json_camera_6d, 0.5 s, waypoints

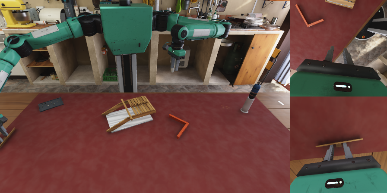R -768 220 827, 0 80 60, 6 60 -80, 32. L 180 -180 948, -1 80 59, -42 -54 73, 32. Base. Camera 700, 1 -80 -60
{"right": {"position": [-0.768, 0.220, 0.827], "rotation": [0.998, -0.033, 0.050, 0.060, 0.597, -0.800], "gripper": 0.032}, "left": {"position": [0.180, -0.180, 0.948], "rotation": [-0.909, 0.239, -0.343, -0.418, -0.545, 0.727], "gripper": 0.032}, "base": [0.000, 0.000, 0.000]}

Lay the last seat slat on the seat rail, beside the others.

{"right": {"position": [-0.754, 0.220, 0.827], "rotation": [0.998, -0.034, 0.050, 0.060, 0.597, -0.800], "gripper": 0.032}, "left": {"position": [0.180, -0.179, 0.948], "rotation": [-0.909, 0.238, -0.344, -0.418, -0.546, 0.726], "gripper": 0.032}, "base": [0.000, 0.000, 0.000]}
